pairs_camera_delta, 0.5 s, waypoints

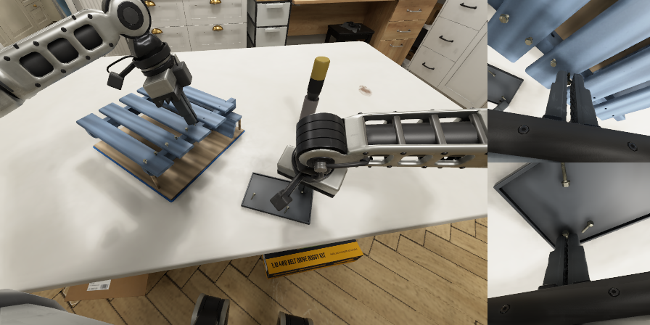R 138 54 469, 17 40 90, -86 -39 34, 2. L -123 -105 479, 30 62 73, -7 -75 66, 6. Base. Head 11 49. Camera 407, 0 -66 -75

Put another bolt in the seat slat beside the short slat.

R: position x=+0 y=+0 z=+1 rotation rx=-0.1 ry=+0.0 rz=+0.0 grip=-2 | L: position x=+1 y=+2 z=+2 rotation rx=-0.2 ry=-0.3 rz=+0.2 grip=-6 | base forward=+0 left=+0 turn_left=+0.0
